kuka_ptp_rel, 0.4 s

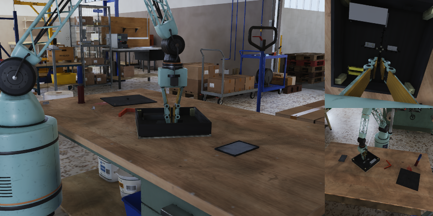R joints 63 33 123 0 24 -80, 315 -551 44, 0 1 -100, 29 -96 -1, 12. Torso joints 5. Base. Camera -1076 -732 419, 96 15 -22, 16 -99 0

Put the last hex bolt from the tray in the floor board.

PTP_REL {A1 -1.52, A2 -0.38, A3 -0.39, A4 0.01, A5 0.77, A6 1.51}
